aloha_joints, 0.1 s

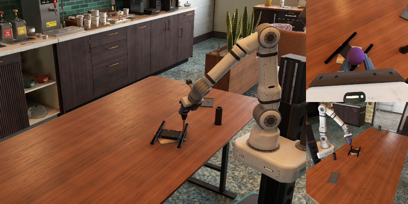R joints 38 2 135 -59 39 108, 297 -337 168, -10 -61 -79, -99 17 0, 37. Torso joints 380. Base. Camera 1498 866 930, -59 -71 -39, -77 64 0
[0.662, 0.027, 2.364, -1.031, 0.680, 1.881, 0.33, 0.380, 0.000, 0.000, 0.000]

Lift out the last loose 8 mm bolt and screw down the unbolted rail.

[0.662, 0.021, 2.361, -1.024, 0.685, 1.871, 0.24, 0.380, 0.000, 0.000, 0.000]
